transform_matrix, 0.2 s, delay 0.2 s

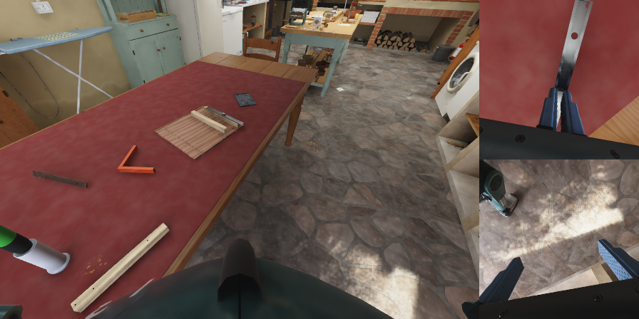R 171 -490 91, 2 -2 -100, 70 -72 3, 110. L 284 733 62, 0 0 -100, -100 5 0, 7. Base. Head 0 45. Camera 111 0 520, 71 0 -71, 0 -100 0
right matrix: 0.717 0.697 0.019 0.171 0.697 -0.717 -0.019 -0.490 0.001 0.026 -1.000 0.091; gripper: 0.110
left matrix: -0.049 -0.999 -0.003 0.284 -0.999 0.049 0.004 0.733 -0.004 0.003 -1.000 0.062; gripper: 0.007
base: 0.000 0.000 0.000
head: 0.000 0.784

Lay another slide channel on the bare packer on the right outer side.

right matrix: 0.716 0.698 0.020 0.171 0.698 -0.716 -0.016 -0.490 0.003 0.025 -1.000 0.091
left matrix: 0.144 -0.989 -0.009 0.306 -0.990 -0.144 -0.001 0.662 0.000 0.009 -1.000 0.090; gripper: 0.000
head: 0.003 0.784
